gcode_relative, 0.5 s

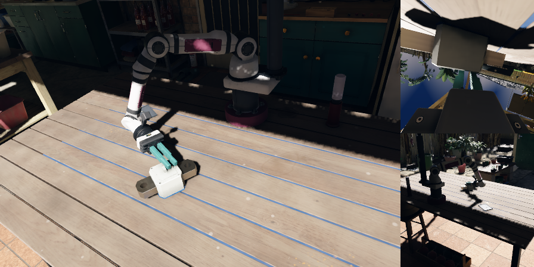R 423 -48 75, 32 92 -21, -95 30 -12, 13. Camera 872 454 650, -63 -51 -59, -54 83 -14

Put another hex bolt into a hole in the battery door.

G91 G1 X-7.3 Y-20.8 Z10.5 A0.0 B0.0 C0.0 S21.9
